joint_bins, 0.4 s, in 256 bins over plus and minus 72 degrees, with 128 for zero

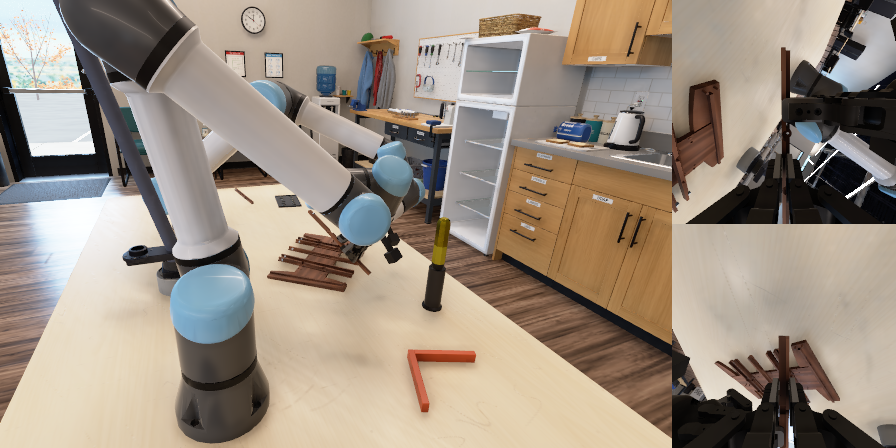R joints -7 -10 141 129 56 58, 406 -194 121, 4 55 -83, -91 -33 -26, 9. L joints 29 49 63 44 43 137, 406 -128 136, -91 -33 -25, -3 -55 84, 4. Camera 39 -926 521, 36 85 -37, 92 -38 3

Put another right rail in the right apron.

128 128 128 128 128 128 74 128 128 128 128 128 128 2
